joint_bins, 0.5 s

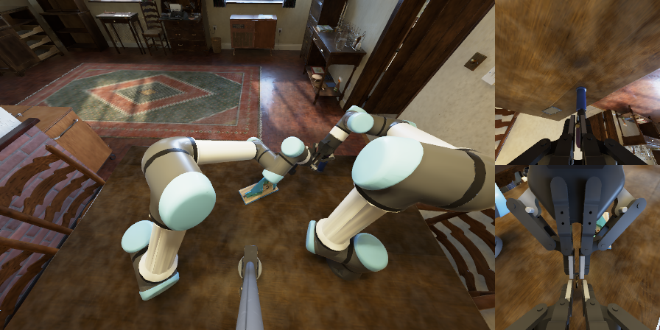R joints -16 5 107 81 69 32, 477 -310 195, -37 47 -80, 81 59 -2, 12. L joints 50 31 90 159 87 -2, 450 -274 204, 36 -52 -78, 80 59 -2, 6. Camera -85 5 857, 61 4 -79, 6 -100 0

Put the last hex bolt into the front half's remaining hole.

124 126 109 121 138 127 144 125 110 137 98 127 122 0
